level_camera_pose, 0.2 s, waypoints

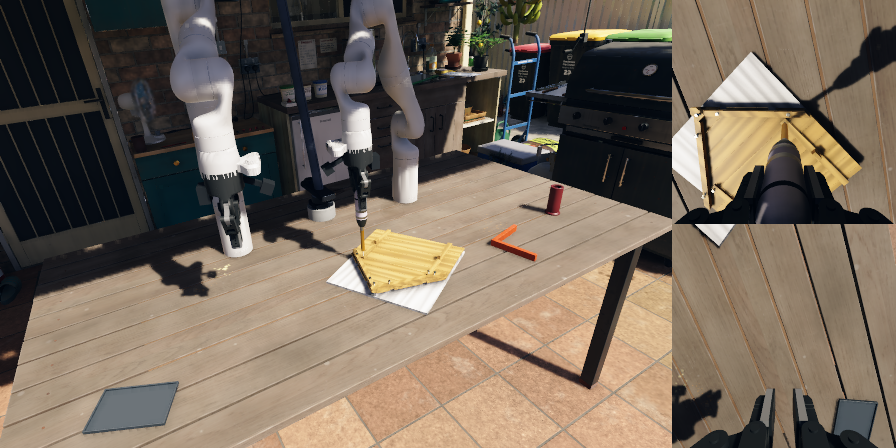R -239 391 731, 0 100 0, 16 0 -99, 14. L 34 438 978, 1 100 -1, -24 1 97, 32. Camera 641, -3 46 89, 100 7 0
R440598433500600500516500401014 L509609494501600499476501597032

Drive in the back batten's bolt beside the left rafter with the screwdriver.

L509610494501600499476501597000
